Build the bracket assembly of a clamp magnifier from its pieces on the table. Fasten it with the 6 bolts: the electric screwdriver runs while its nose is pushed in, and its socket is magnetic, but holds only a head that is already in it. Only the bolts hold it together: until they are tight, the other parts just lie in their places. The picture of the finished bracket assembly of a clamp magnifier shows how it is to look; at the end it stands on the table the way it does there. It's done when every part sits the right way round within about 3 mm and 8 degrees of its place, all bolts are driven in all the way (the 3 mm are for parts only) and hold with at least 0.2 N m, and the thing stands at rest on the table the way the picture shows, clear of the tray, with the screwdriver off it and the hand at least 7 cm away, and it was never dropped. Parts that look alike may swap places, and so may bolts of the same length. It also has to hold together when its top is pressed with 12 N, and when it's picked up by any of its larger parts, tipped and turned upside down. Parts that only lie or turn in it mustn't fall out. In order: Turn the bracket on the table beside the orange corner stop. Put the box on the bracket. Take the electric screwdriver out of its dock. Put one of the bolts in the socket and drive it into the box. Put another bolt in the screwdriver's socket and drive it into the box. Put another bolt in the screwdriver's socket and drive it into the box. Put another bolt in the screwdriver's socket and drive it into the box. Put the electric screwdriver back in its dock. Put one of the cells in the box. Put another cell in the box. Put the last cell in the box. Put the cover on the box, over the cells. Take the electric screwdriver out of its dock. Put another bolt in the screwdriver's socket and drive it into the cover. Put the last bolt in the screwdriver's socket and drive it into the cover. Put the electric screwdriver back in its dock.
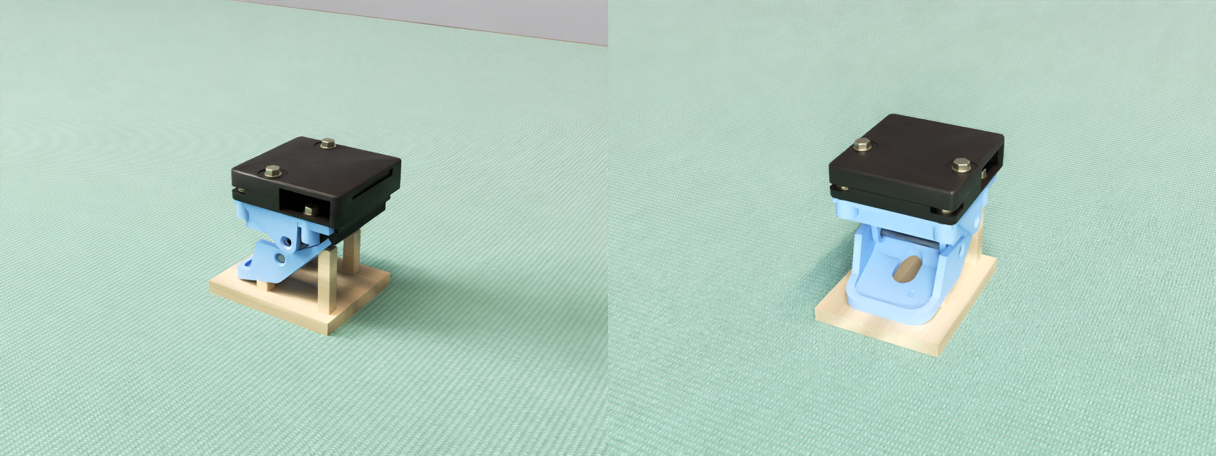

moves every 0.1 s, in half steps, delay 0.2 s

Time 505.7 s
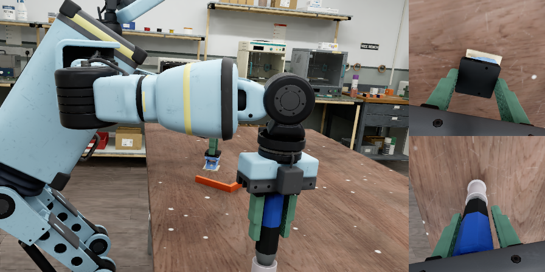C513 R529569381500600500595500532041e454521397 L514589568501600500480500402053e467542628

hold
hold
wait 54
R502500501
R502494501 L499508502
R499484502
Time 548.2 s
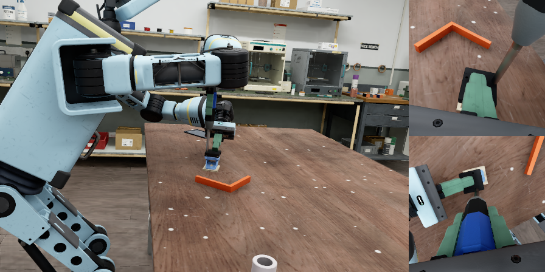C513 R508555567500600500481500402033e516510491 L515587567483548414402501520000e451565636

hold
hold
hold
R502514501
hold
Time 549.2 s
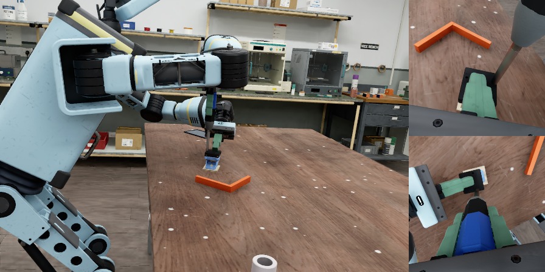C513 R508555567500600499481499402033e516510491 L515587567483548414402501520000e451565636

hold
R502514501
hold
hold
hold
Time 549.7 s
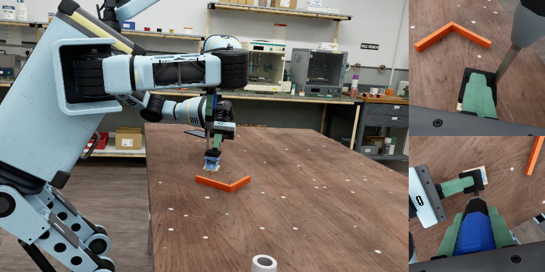C513 R508555567500600499481499402033e516511491 L515587567483548414402501520000e451565636

hold
hold
R502514501
hold
hold
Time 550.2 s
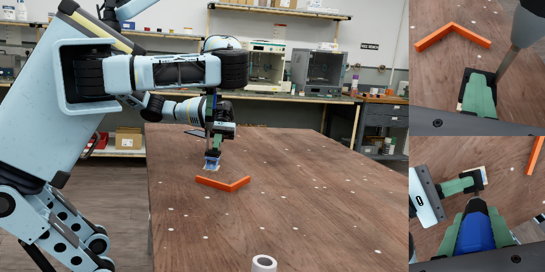C513 R508556567500600499481499402033e516511491 L515587567483548414402501520000e451565636

hold
hold
hold
hold
R502514501
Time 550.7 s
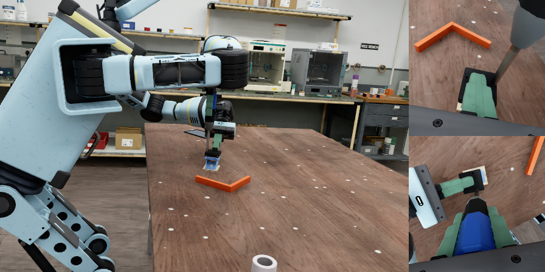C513 R508556567500600499481499402033e516511491 L515587567483548414402501520000e451565636

hold
hold
hold
hold
hold
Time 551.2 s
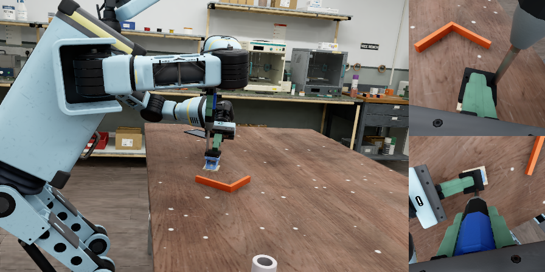C513 R508556567500600499481499402033e516511491 L515587567483548414402501520000e451565636

hold
hold
hold
Re502578511
hold
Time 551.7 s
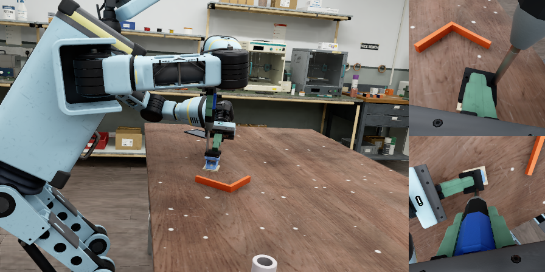C513 R508556567500600499481499402033e516511491 L515587567483548414402501520000e451565636

hold
hold
hold
hold
Re501498496
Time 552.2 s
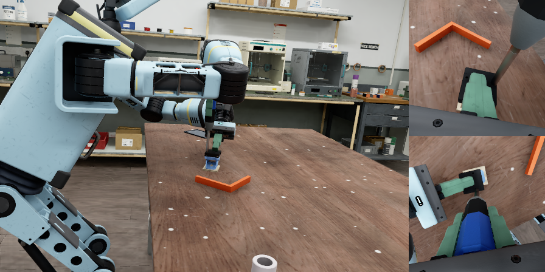C513 R508556567500600499481500402033e517520493 L515587567483548414402501520000e451565636

R502508501e500488494
R504502501
R504490501e499476496
R503478499e500460494 L497516501
R501458498e498452495 L497512501e498502506
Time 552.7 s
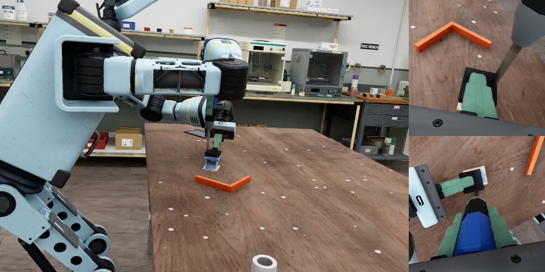C513 R508555567500600499481499402033e516517492 L516587567483548414402501520000e451565635

R501444498e492442497 L497506503
R502444501e491438497 L500496506e499488504
R500462500 L502480513
R500470500 L504464525
R499478502 L508450539501498503500
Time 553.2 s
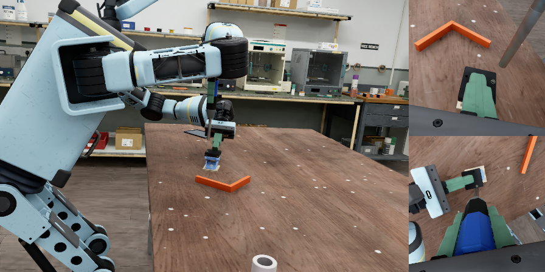C513 R509544566500600499480499402033e515504491 L515587568483549415402499520000e451564636

R500494500 L506462549505494510500
R500498500 L508472556510486520500
L505484557517478531500
L501496558519472541500
L498504559523466549500
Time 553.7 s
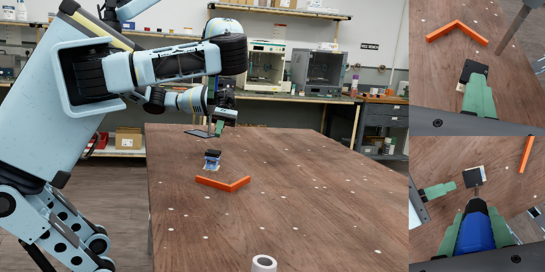C513 R509541567500600500481500402033e515502492 L517576580484552416401487511000e452558642

L498510561526460552500
L497510563526456552500
L496508564527452554500
L496506566528450552514
L496508566527450550506
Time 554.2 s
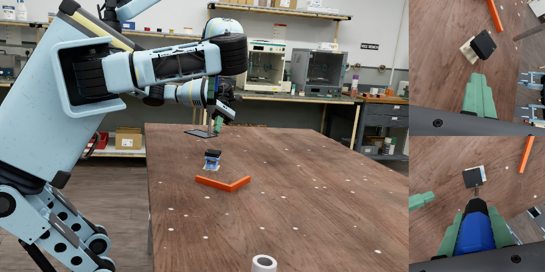C513 R509541567500600500481500402033e515502492 L517578597486564424422446469000e449551650

L496508564525448549504
L496506564526446547500
L495506562526446545500
L496504560526446541500
L498504561525446538504
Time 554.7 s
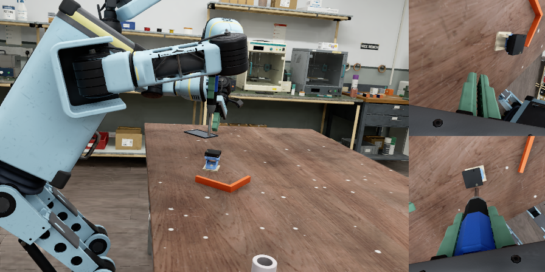C513 R509541567500600500481500402033e515502492 L515579615488575435479435427004e446544656

L499504563525442538500
L496506564523438538500
L496506566523438536500
L496504566523436536503
L498502565524434534500
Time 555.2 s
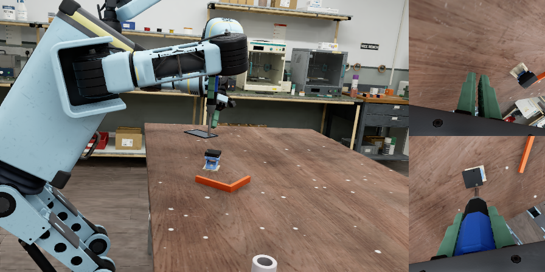C513 R509541567500600500481500402033e515502492 L515580633490585448544457421006e444538661

L498504565523434530500
L497506567522432527500
L496506564521434524500
L497504563521434524500
L499502561520434522503
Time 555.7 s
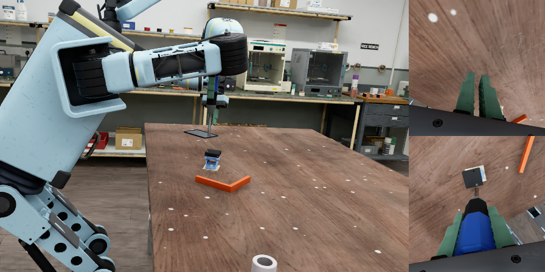C513 R509541567500600500481500402033e515502492 L514582651493592462592491461008e442534663

L499506561519434519500
L499508563519430517500
L499510563521428514500
L497516563521428514500
L496522560519430511500
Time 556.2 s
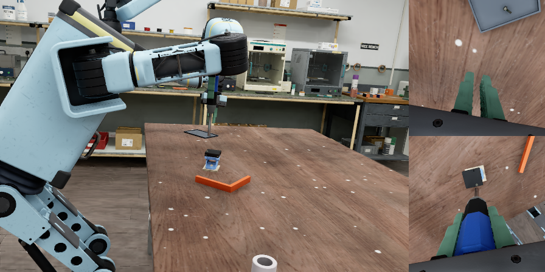C513 R509541567500600500481500402033e515502492 L514583668495597476596511526011e442530664

L497526556518428509504
L496530554517428506500
L497532544518432504500
L499530532516438503500
L500524519513448500500
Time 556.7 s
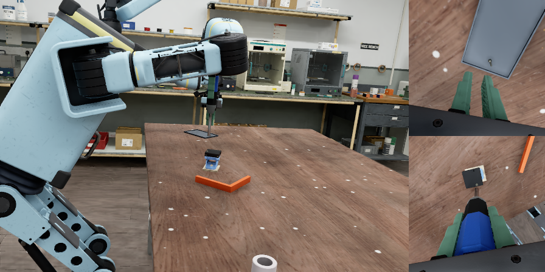C513 R509541567500600500481500402033e515502492 L513590684498600491556509583015e441531664

L501520509509460499500
L501516503506472500500
L500510500504486499500
hold
L500500500500498500500
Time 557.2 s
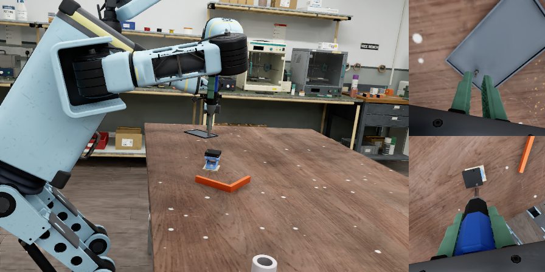C513 R509541567500600500481499402033e515502492 L513596688499600500519501598015e441533664

L501498498
hold
hold
hold
hold
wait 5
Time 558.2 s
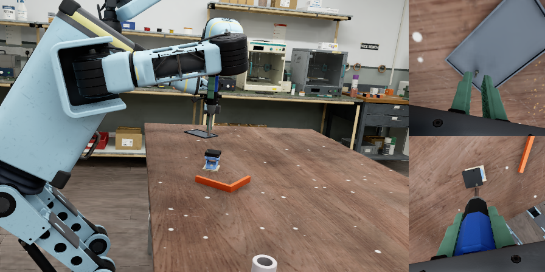C513 R509541567500600500481500402033e515502492 L513596688499600500518500598015e440534664

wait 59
L500502500
L500508500500500500503
L498516499500498500500
L498520499500496500495
L499522502500496500500
L500520500
L498516499
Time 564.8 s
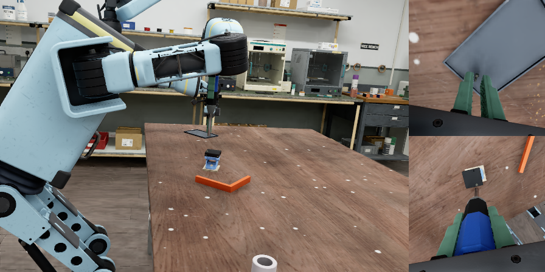C513 R509541567500600500481500402033e515502492 L513599688499600500516500599012e440535664

L500510500
L500506500
hold
hold
L500500500501498498488
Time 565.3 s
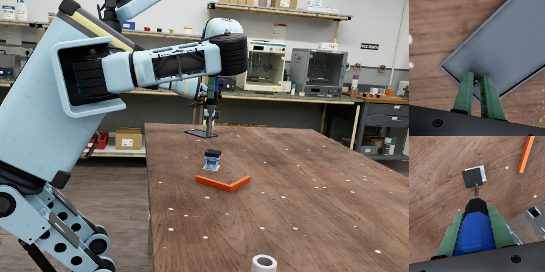C513 R509541567500600500481500402033e515502492 L513603688499600500516500599012e441537663

hold
L498500499500500500500
hold
L500500500
hold
hold
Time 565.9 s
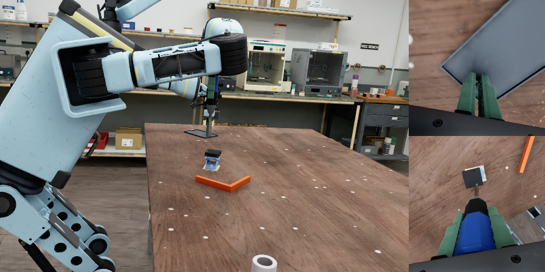C513 R509541567500600500481500402033e515502492 L513603688500600500515500599006e440537663

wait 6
L500498500
L500496500
L497490501500506500500
L497486503500516500500
L498488506498534499500
L497494508500550500500
